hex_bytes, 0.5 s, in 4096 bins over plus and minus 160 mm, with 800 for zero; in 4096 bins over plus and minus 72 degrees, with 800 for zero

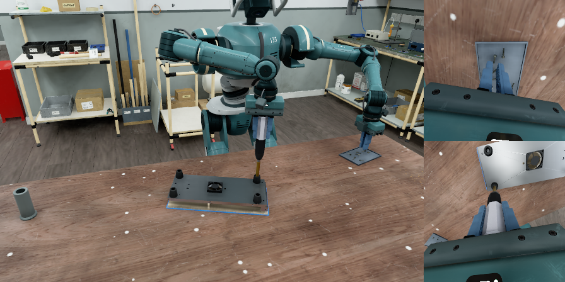R 159 436 877, 0 100 0, -100 0 6, 29. L 642 621 1150, 1 100 0, 29 0 -96, 9. Base. Camera 656, 0 47 89, 100 -1 0

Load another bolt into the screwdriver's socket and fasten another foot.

800800800800800800FF8800800800800800800E9F800800800
